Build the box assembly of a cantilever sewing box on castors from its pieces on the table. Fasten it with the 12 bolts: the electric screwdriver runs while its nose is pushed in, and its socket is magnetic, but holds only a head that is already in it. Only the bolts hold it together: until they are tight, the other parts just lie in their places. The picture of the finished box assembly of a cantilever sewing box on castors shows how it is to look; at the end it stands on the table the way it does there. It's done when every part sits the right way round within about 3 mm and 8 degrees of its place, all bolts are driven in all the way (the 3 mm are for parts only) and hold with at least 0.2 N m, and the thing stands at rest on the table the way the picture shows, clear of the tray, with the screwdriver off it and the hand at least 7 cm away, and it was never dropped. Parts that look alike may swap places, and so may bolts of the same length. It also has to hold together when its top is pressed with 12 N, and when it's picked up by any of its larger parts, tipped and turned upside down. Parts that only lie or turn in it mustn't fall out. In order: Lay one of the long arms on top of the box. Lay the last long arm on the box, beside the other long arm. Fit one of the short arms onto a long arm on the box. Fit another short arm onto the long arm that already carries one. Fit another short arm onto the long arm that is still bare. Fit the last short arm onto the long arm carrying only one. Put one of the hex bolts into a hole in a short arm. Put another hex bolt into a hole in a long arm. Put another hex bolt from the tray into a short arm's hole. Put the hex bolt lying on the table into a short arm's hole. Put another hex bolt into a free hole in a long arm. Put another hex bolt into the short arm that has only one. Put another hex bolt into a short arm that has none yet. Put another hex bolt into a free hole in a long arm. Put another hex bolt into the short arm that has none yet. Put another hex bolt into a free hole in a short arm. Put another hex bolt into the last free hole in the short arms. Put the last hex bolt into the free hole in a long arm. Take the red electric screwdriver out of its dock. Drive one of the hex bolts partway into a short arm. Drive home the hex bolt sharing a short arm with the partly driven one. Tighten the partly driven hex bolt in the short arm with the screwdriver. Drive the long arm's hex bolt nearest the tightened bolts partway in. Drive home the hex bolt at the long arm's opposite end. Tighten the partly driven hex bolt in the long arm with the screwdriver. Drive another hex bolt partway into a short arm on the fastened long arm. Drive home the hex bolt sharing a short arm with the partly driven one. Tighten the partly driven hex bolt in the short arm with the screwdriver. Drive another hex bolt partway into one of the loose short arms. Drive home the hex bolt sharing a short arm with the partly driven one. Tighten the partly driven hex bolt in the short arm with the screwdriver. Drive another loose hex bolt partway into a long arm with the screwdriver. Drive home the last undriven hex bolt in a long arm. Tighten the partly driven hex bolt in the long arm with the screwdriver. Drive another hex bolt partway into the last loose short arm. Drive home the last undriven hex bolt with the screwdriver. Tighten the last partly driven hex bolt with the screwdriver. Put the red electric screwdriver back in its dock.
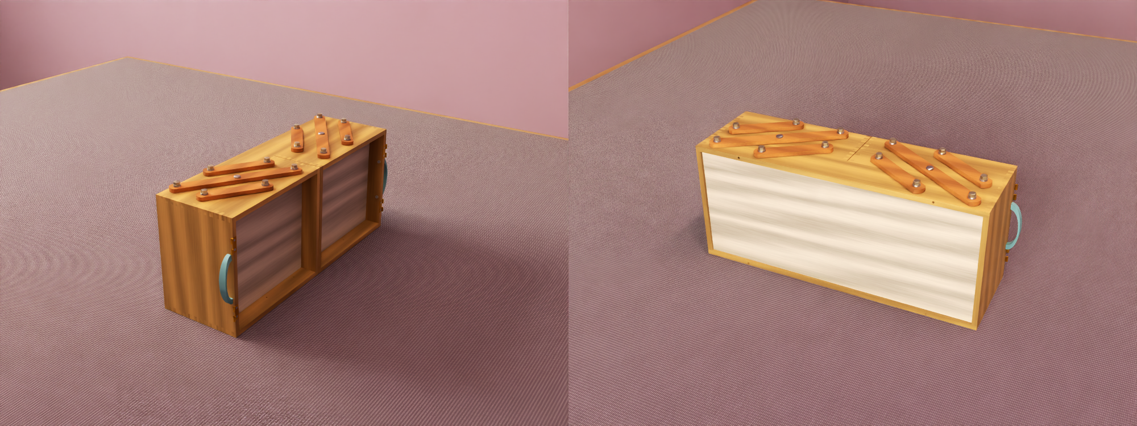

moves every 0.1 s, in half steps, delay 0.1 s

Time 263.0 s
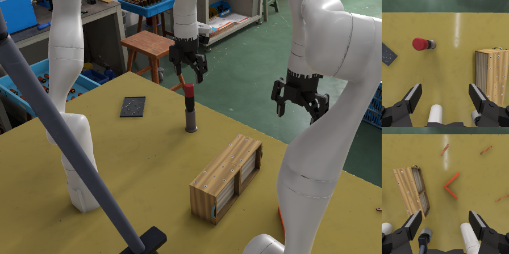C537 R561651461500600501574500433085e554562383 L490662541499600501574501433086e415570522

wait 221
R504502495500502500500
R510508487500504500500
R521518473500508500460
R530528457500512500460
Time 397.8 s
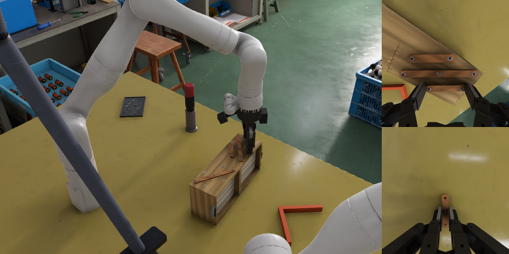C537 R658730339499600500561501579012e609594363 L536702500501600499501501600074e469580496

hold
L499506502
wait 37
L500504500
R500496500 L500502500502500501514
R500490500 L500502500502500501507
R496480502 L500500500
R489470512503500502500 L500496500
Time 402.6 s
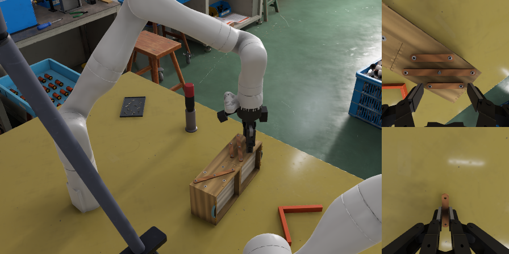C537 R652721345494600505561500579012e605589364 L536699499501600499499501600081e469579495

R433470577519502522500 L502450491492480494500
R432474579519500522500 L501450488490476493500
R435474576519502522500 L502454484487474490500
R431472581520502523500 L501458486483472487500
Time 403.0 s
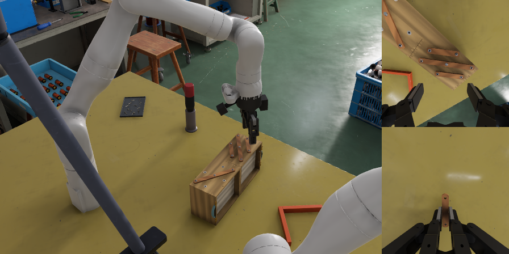C537 R639714361480597517562499578012e600584365 L537689497506600494485507599081e463575495

R430470582520502523500 L503460487478472486505
R431468583522500524500 L501464488475476483500
R433466585522500524500 L503466487475478481500
R431466583520502523500 L501470488475482481500
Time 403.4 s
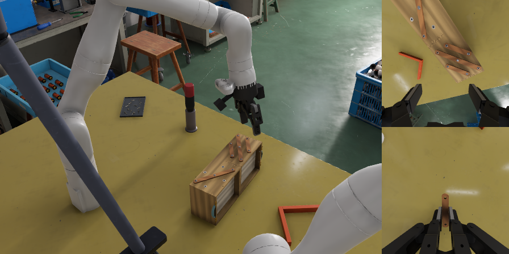C537 R625708378465589530563498578012e598582367 L537681494519596481468524592086e454571497

R431468583520502523500 L501474488473484482500
R431470583520502523500 L501480488472486481500
R431470583520502523500 L503484487470486480500
R428468584520500523500 L502490484470488480500
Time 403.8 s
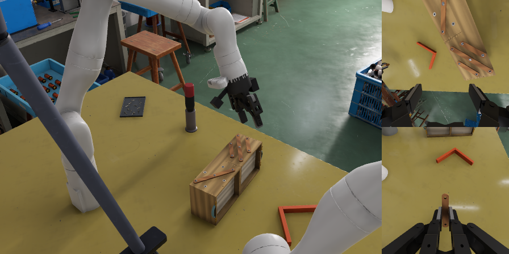C537 R610701395452577542564498576012e596581368 L538676492535588467463545581086e444568501

R430468582520500523500 L503492482470490480500
R430468582520502523500 L503496480469490479500
R431468581520502523500 L503498480467490477500
R431468581520502523500 L501500478467492477500
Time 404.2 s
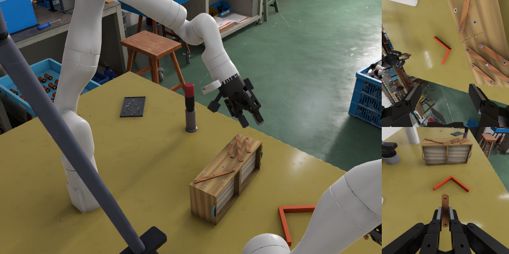C537 R595695413441562552565498576012e596581370 L538674488550574454464566566086e438568509

R431468581520502523500 L503500480469492479500
R430468582520502523500 L502500481467492480500
R431466583519502522500 L500498480467494480500
R435468579519502522500 L500498480467494480500
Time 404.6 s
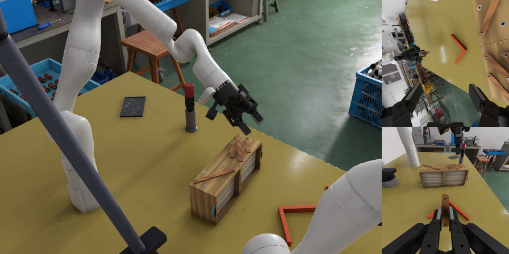C537 R581688430433543560566498575012e598583373 L539674484562554443472583548086e434574525

R437468575519502522500 L500498480469496479500
R433468577519500522500 L501498483466496479500
R432468579519500522500 L501498486466498479500
R435468579519502522500 L501496483467498480500
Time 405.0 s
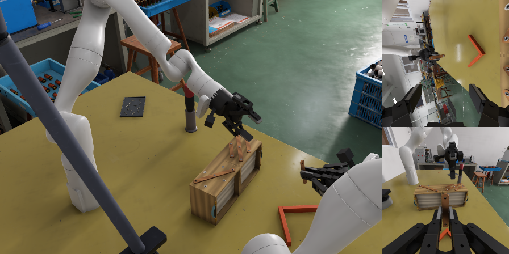C537 R567681446427525564566499575012e601587379 L539673481570531435483595527086e431589546

R437470575519502522500 L501496483470498480500
R439474569517502521500 L503496482470498480500
R448480558514502518500 L508498483474498485500
R466486542510502513500 L513498480481498488500
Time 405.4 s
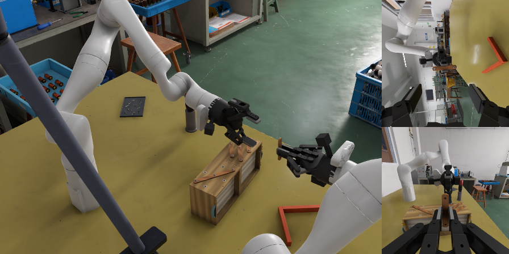C537 R554675461425505566566500575012e606594387 L539673477573507432496600506086e432612563

R481492525505502506500 L514498478489500492500
R492498511 L513500483
L510500490
hold
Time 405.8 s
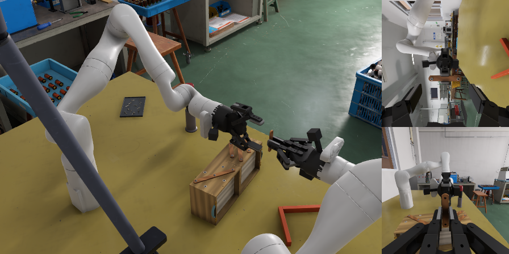C537 R550673466425500567567500575012e608598391 L542672474574498432501600499086e437623567

hold
hold
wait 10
L503500500
L505500496
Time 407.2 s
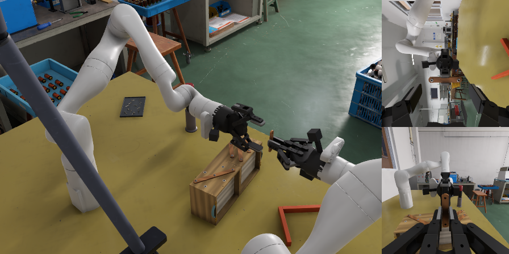C537 R550673466426500567567500574012e608597391 L542673473574499432501600499086e438623567

L510500490
L514500485
L515500484501500498500
L514500485501500498497
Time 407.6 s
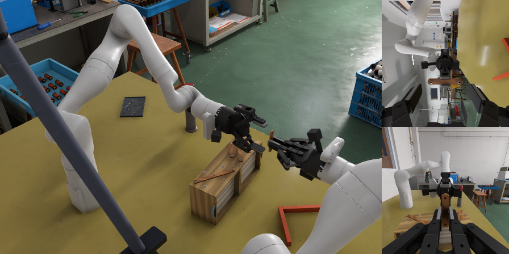C537 R550673466426500567567500574012e608597391 L544673471573499432501600499086e440624566

L511498488
L509500492
L505500494
L502500497
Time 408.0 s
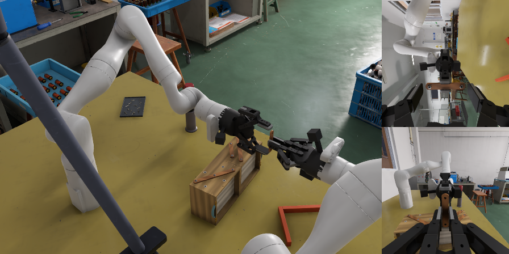C537 R550673466426500567567500574012e608597391 L547672469573499432502600500083e444624565

hold
L500500500500500500495
hold
L500500500500500500491
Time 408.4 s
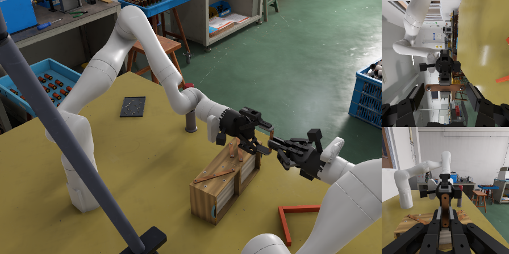C537 R550673466426500567567500574012e608597391 L547673468573499432502600500078e444624565

hold
hold
hold
L500500500500500500494
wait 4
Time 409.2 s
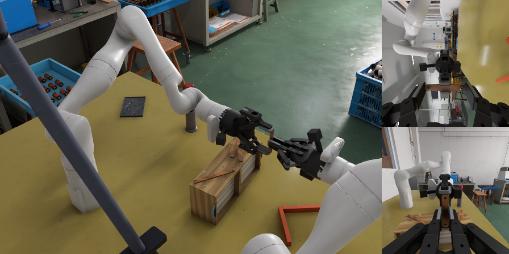C537 R550673466426500567567500574012e608597391 L547673468573499432502600500074e444624565

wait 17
R499500502500500500514
hold
hold
R500500500
hold
R504500498 L498500503
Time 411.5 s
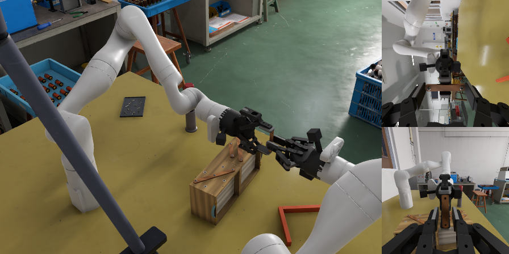C537 R550673466425500567567500575026e608598391 L547673468573499432502600500074e444624565

R508500493 L492500507e488502506
R514500488 L487498510501498506500
R521500483 L483496512500498510500
R521500483 L481492515502498517500
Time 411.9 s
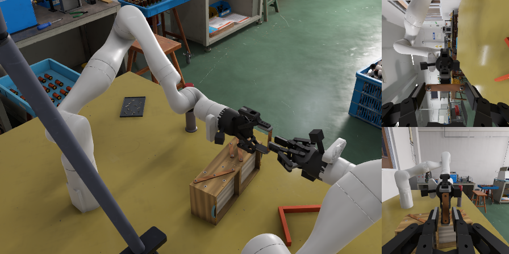C537 R551673465426500567567500574026e608597390 L545673470574500432500600500074e442623566

R515500487 L475492519503498525500e452432481
R507498490 L475490513504500528500
L480494513505498526500
L484494511505498524500
